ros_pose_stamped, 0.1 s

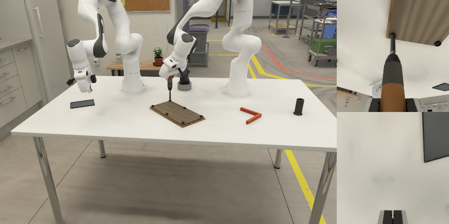R 452 -503 906, -16 9 -98, -97 -22 14, 2. L 271 -65 932, -27 -39 -88, 82 -57 1, 30. Camera 1842 161 1439, -90 -14 -42, -14 99 -3
right_pose: {position: {x: 0.4517, y: -0.5028, z: 0.9063}, orientation: {x: 0.775, y: -0.625, z: -0.091, w: 0.015}}
right_gripper: {position: 0.0016}
left_pose: {position: {x: 0.2710, y: -0.0649, z: 0.9316}, orientation: {x: 0.859, y: 0.450, z: -0.215, w: 0.117}}
left_gripper: {position: 0.0301}

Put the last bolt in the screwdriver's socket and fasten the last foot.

right_pose: {position: {x: 0.4749, y: -0.4533, z: 0.9082}, orientation: {x: 0.816, y: -0.567, z: -0.116, w: 0.008}}
right_gripper: {position: 0.0000}
left_pose: {position: {x: 0.2709, y: -0.0645, z: 0.9295}, orientation: {x: 0.859, y: 0.450, z: -0.215, w: 0.117}}
left_gripper: {position: 0.0000}
